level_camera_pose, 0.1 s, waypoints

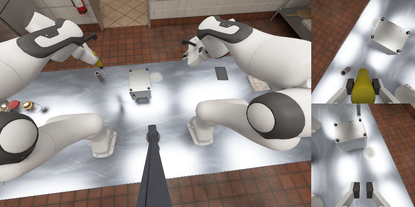R 185 558 554, -64 76 10, 15 0 99, 12. L -366 525 535, 38 88 27, 59 0 -81, 32. Camera 889, 0 92 39, 100 0 0
R546640389436576510515500599012 L409631384538588527559500419032

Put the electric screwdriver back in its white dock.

L398631391538588528560500420000
